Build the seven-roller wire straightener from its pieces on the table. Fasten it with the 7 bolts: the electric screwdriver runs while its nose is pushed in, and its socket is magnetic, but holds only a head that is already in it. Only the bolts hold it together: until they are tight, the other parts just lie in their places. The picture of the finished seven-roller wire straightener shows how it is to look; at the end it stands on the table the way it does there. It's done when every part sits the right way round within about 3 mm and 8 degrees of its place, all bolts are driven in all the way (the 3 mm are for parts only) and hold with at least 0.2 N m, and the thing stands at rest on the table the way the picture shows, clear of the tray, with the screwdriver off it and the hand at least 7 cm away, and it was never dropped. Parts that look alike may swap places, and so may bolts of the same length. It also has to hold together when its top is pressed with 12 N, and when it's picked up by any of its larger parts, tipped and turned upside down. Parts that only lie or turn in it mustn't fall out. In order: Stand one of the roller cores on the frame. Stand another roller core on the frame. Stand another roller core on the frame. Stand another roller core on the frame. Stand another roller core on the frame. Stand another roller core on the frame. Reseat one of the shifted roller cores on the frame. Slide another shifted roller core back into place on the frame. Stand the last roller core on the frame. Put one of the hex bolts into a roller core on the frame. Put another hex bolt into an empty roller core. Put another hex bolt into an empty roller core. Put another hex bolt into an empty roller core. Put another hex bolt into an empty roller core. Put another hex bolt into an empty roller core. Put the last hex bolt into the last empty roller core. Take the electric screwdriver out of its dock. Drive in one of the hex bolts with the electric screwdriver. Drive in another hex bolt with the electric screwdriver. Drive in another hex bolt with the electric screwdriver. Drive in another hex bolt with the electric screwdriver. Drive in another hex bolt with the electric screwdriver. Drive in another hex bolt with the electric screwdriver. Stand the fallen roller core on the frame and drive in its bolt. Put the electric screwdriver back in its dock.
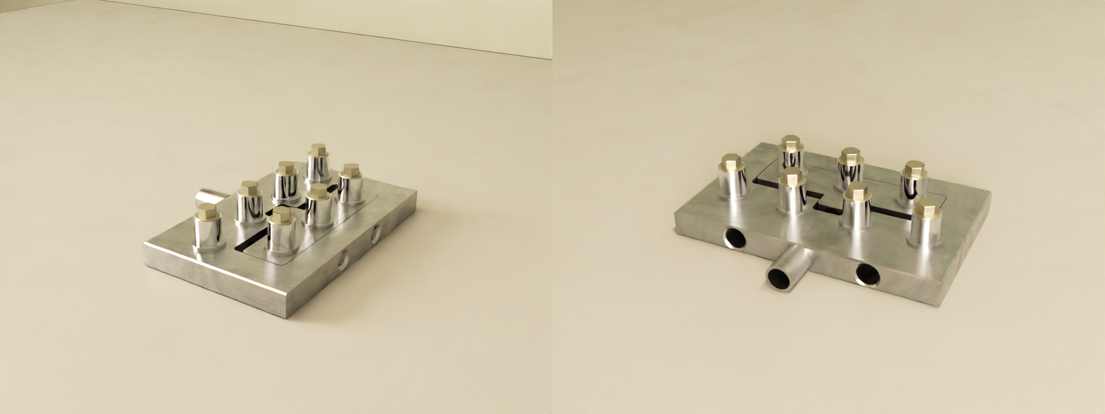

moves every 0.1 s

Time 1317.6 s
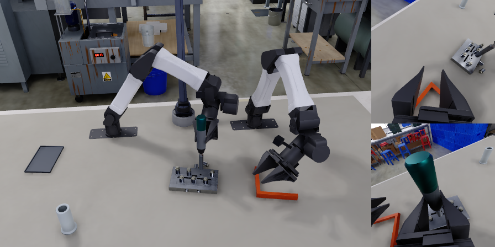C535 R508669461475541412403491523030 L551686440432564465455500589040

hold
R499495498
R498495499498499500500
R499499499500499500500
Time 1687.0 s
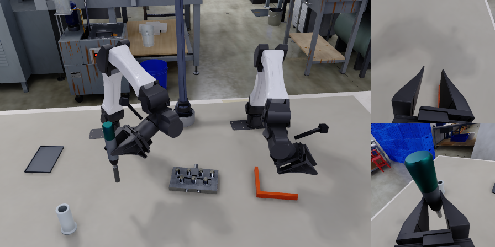C535 R443656434432538438430489570030 L600687450560578485479497402040

R568495510495484502500
R567495514495485502500
R565495517495485502500
R565495519495485502500
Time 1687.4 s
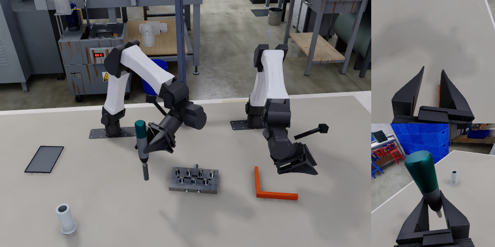C535 R465657438445539426418490556030 L600687450560578485479497402040

R563495522495485502500
R562495525495485502500
R561494528495485502500
R559495532495485501500
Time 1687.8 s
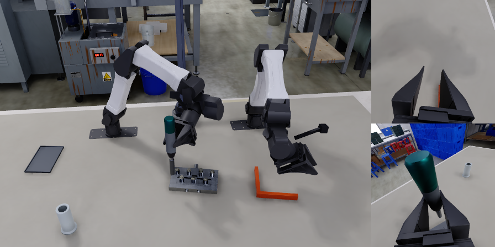C535 R486659445459539418409490541030 L600687450560578485479497402040

R556495534495486501500
R550496533494487501500
R542498530494489501500
R530499523494492501500
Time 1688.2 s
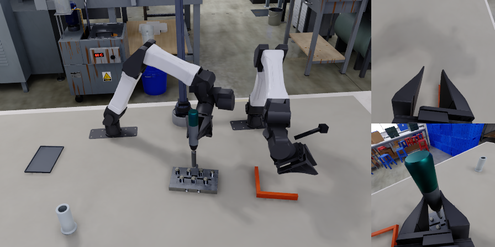C535 R503661455473539412404491526030 L600687450560578485479497402040

R519498514
R511495506
R505493501494500499500
hold
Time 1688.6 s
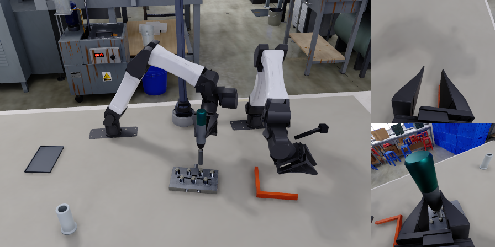C535 R508663459477539411403490521030 L600687450560578485479497402040

hold
hold
hold
hold
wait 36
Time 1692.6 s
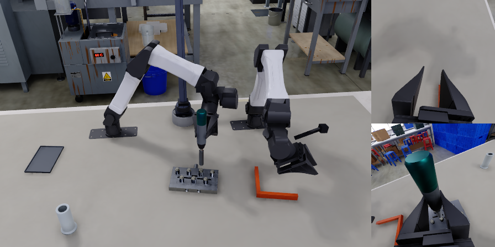C535 R508663459477539411403491521030 L600687450560578485479497402040

hold
hold
hold
hold
hold
hold
hold
hold
hold
hold
hold
hold
hold
hold
hold
hold
hold
hold
R499490499
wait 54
R499490499
R500492500
R500494500
R500498500
R500501500
R501503501
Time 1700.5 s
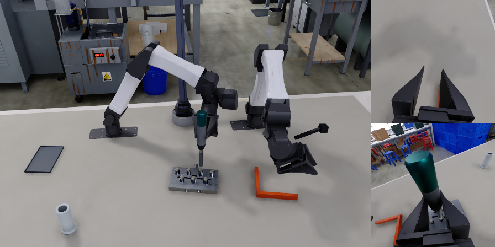C535 R508665460477539411403490521030 L600687450560578485479497402040

R501502501
R500500500
R499498500
hold
